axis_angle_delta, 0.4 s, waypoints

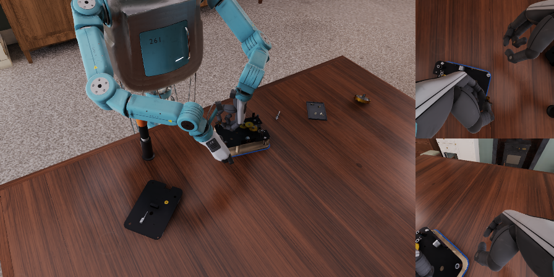R 579 -14 868, -33 55 -77, 91 -4 -42, 7, tips 18 31 107, 18 62 108, 7 44 74. L 455 36 880, -56 -59 -59, -51 -31 80, 1, tips 18 -34 106, 18 -57 108, 6 -44 68. Base. Camera 1174 -472 1698, -59 38 -72, 54 84 0

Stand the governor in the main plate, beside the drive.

right position: 0.0 0.0 0.0; gripper: 0.7; thumb: 0.0 0.0 0.0; index: 0.0 0.0 0.0; middle: 0.0 0.0 0.0
left position: 0.7 3.8 -2.6; rotation: 0.83 -0.55 0.02 28.6; gripper: 0.1; thumb: 0.0 -0.1 -0.1; index: 0.0 0.2 -0.1; middle: 0.0 0.0 0.0
base: 0.0 0.0 0.0
